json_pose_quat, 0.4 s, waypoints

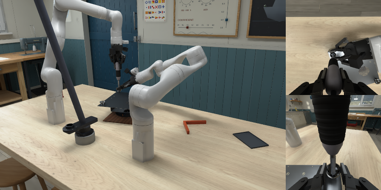R 460 166 145, -30 84 -46, 94 34 0, 34. L 454 176 294, 0 1 -100, 0 -100 -1, 31. Camera -679 -907 599, 75 58 -31, 61 -79 -2
{"right": {"position": [0.460, 0.166, 0.145], "rotation": [0.425, -0.490, -0.699, -0.301], "gripper": 0.034}, "left": {"position": [0.454, 0.176, 0.294], "rotation": [0.006, -1.000, -0.001, -0.001], "gripper": 0.031}}

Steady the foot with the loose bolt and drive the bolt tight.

{"right": {"position": [0.460, 0.166, 0.147], "rotation": [0.427, -0.489, -0.698, -0.301], "gripper": 0.024}, "left": {"position": [0.454, 0.176, 0.291], "rotation": [0.005, -1.000, 0.000, -0.002], "gripper": 0.021}}
